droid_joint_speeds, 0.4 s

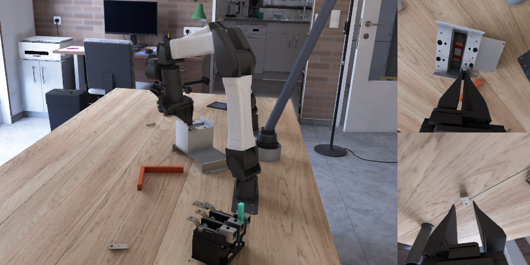R joints -13 22 95 53 93 11, 416 -383 805, 16 -9 -98, 41 91 -2, 39. L joints 36 9 94 78 81 75, 259 70 892, -12 -11 -99, -64 77 -1, 7. Camera 65 1336 1302, 12 -94 -33, -99 -14 3

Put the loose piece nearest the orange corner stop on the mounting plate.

[0.00, 0.00, 0.00, 0.00, 0.00, 0.00, 0.48, 0.00, 0.05, 0.00, 0.00, 0.00, 0.00, 1.00]
